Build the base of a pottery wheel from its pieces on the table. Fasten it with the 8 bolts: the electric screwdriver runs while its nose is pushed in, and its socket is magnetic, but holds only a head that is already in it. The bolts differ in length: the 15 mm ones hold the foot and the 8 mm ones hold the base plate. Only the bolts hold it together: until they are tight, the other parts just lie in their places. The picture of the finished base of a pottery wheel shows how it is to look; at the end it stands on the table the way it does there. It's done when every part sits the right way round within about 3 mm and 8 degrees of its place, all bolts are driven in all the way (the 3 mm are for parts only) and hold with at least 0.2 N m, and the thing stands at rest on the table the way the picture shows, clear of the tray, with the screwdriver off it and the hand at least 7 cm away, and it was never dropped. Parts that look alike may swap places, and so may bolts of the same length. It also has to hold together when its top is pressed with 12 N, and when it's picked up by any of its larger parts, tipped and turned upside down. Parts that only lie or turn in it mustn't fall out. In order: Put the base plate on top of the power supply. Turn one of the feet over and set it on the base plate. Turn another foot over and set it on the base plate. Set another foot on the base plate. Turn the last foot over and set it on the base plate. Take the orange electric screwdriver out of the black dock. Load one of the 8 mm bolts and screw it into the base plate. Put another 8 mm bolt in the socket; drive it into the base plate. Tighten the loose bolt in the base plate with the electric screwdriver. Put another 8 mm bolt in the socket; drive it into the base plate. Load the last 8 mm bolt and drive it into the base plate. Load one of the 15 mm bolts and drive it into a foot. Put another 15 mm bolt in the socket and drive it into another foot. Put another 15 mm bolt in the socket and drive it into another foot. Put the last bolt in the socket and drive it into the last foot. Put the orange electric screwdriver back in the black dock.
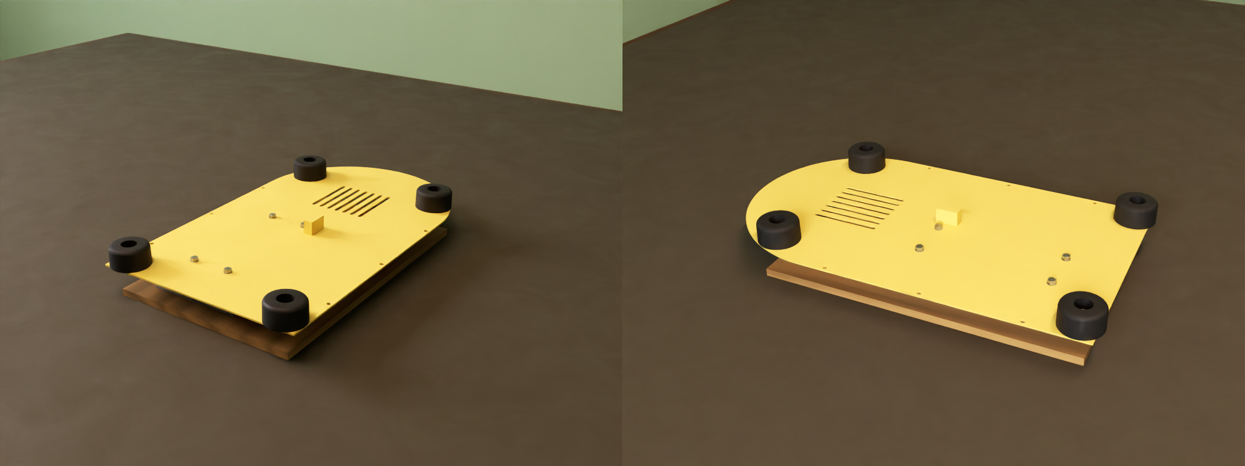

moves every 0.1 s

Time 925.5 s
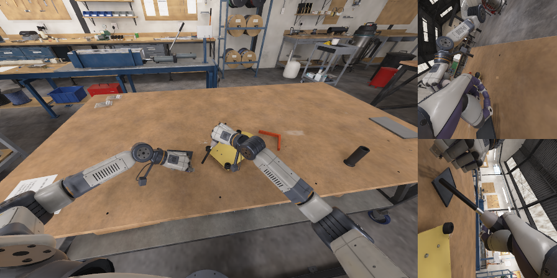C542 R508609381489555583409461514000t535564603i520538568m505537567r490533563l478531561e589608279 L475633346526589536405518525000t517459605i519446607m506455563r489457556l478458551e380593283 E512542

R476513483497490506500m500509491r499511489l500508486 L504501475513529502500
R477513483498492505500 L504502475512528502500
R480513484498494504500 L503504478511524501500
R482514484 L502509482509520501500
R486512485499498501500 L502513487506515501500
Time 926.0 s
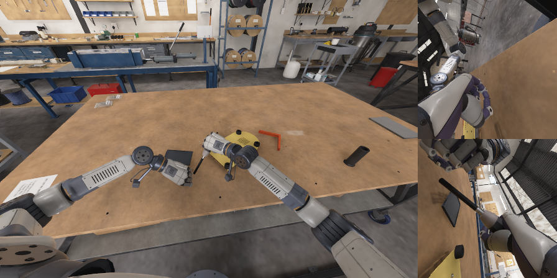C542 R498616373477556580411455505000t535564603i520538568m506537567r491533563l478531561e588609278 L477635335540583539424507564000t517459605i519446607m506455563r489457556l478458551e380594281 E512542

R488511486 L501515493503509501500
R490509489 L501513496
R492508491 L500509499
R495504493 L500504500t501496499
R497503495
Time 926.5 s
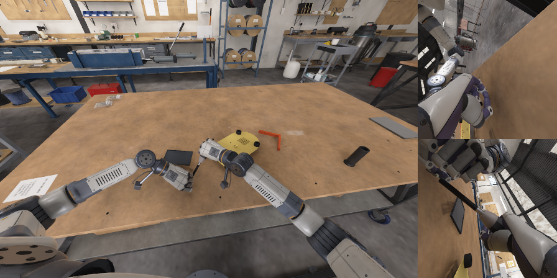C542 R494620368476556580411455505000t535564603i520538568m506537567r491533563l478531561e585614274 L478640334542582538427505568000t518459605i519446607m506455563r489457556l478458551e381596281 E512542

R498502498
R499501499 Lt501496498
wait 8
Rm499509491
hold
hold
hold
hold
hold
hold
hold
R500500498
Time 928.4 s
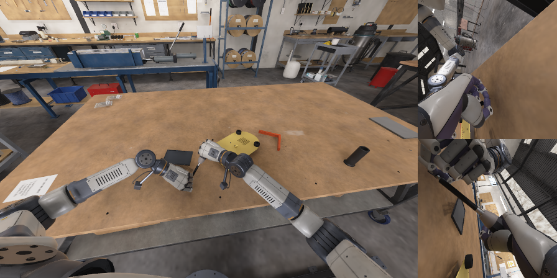C542 R493620368476556580411455505000t535564603i520538568m505537567r491533563l478531561e585615274 L478640334542582538427505568000t518459606i519446607m506455563r489457556l478458551e381596281 E512542

hold
hold
R500501499
R498502498
R497503497m500509490
